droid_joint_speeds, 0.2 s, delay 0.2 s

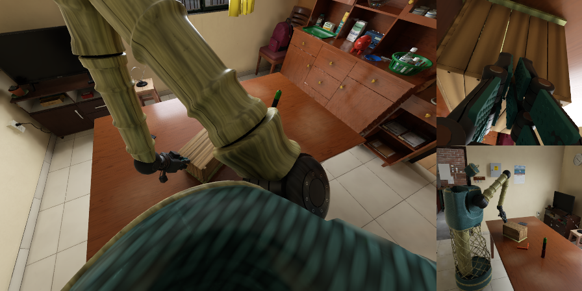R joints 129 -1 18 137 -89 -46 12, 461 -227 168, 3 -56 -83, 100 5 0, 6. Torso joints 739. Base. Head -50 54. Camera 98 -56 818, 38 -45 -81, -76 -65 0

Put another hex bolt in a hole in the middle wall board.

[0.00, 0.00, 0.00, 0.00, 0.00, 0.00, 0.00, 0.94, 0.000, 0.000, 0.000, 0.00, 0.00, 0.00]
